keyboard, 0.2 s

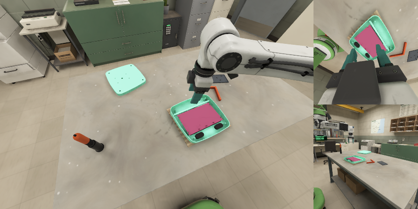R 158 357 291, 1 100 0, 7 0 100, 60. Base. Head -20 56. Camera 1401, 0 83 56, 100 0 0

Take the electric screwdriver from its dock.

> a41 r2 s9 q11
